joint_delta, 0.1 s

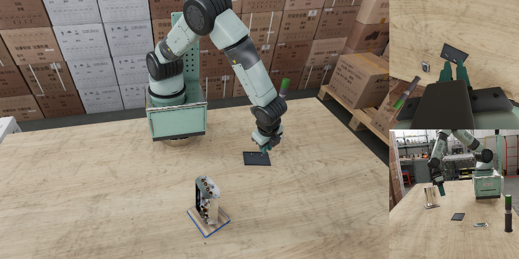R joints -23 42 18 107 9 36 8, 333 295 169, -21 21 -96, 32 -91 -27, 14. Camera 904 -67 800, -75 13 -65, 18 98 -1

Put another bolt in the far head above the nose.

R446514486490452489493500
